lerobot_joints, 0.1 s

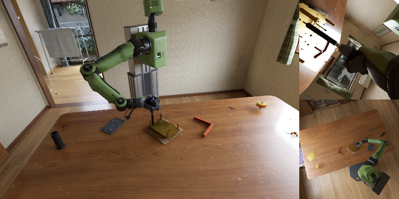R joints -32 76 107 46 -34, 434 -275 962, 92 39 -5, -39 92 -3, 0, tips 35 65 102, 20 38 68, 6 36 68, -9 33 62. Torso joints 669. Base. Camera 982 -756 1440, -69 51 -51, 62 78 -6
{"j1.pos": -31.9, "j2.pos": 76.0, "j3.pos": 107.3, "j4.pos": 45.5, "j5.pos": -34.4, "grip.pos": 0, "thumb_x.pos": 35.1, "thumb_y.pos": 65.3, "thumb_z.pos": 102.0, "index_x.pos": 19.9, "index_y.pos": 37.5, "index_z.pos": 68.5, "middle_x.pos": 5.9, "middle_y.pos": 36.4, "middle_z.pos": 68.0, "ring_x.pos": -9.4, "ring_y.pos": 33.4, "ring_z.pos": 62.0, "t1.pos": 668.7, "forward.pos": 0.0, "left.pos": 0.0, "turn_left.pos": 0.0}

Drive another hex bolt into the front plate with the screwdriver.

{"j1.pos": -32.2, "j2.pos": 75.8, "j3.pos": 107.5, "j4.pos": 44.4, "j5.pos": -34.5, "grip.pos": 0, "thumb_x.pos": 33.2, "thumb_y.pos": 68.4, "thumb_z.pos": 99.7, "index_x.pos": 21.0, "index_y.pos": 45.6, "index_z.pos": 55.5, "middle_x.pos": 5.9, "middle_y.pos": 43.4, "middle_z.pos": 58.0, "ring_x.pos": -10.0, "ring_y.pos": 43.3, "ring_z.pos": 54.0, "t1.pos": 668.9, "forward.pos": 0.0, "left.pos": 0.0, "turn_left.pos": 0.0}
